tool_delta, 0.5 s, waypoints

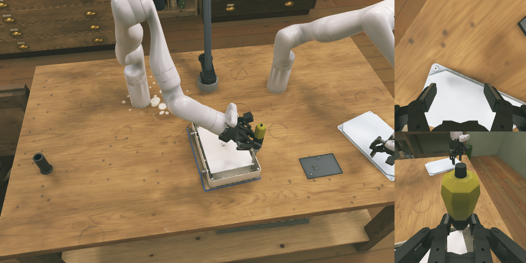R 200 930 683, 83 56 -3, -3 0 -100, 32. L 728 1074 691, 0 100 0, -81 0 59, 85. Camera 1131, 0 79 61, 100 0 0

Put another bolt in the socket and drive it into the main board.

R501500499500500500468 L486461497500500456501
